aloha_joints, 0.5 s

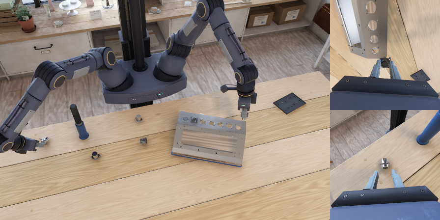R joints 31 54 -37 55 5 92 -21, 344 -564 45, -47 30 -83, 54 84 0, 38. L joints -11 30 -29 84 -15 58 50, 520 362 170, 8 15 -99, -84 54 2, 24. Torso joints 454. Base. Camera 1206 -183 1092, -64 17 -75, 26 96 -1
[-0.187, 0.531, -0.506, 1.470, -0.257, 1.009, 0.873, 0.22, 0.535, 0.944, -0.638, 0.967, 0.091, 1.604, -0.371, 0.34, 0.454, 0.000, 0.000, 0.000]

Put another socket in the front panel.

[-0.245, 0.620, -0.515, 1.441, -0.243, 0.982, 1.036, 0.00, 0.535, 0.944, -0.638, 0.968, 0.092, 1.604, -0.370, 0.35, 0.454, 0.000, 0.000, 0.000]
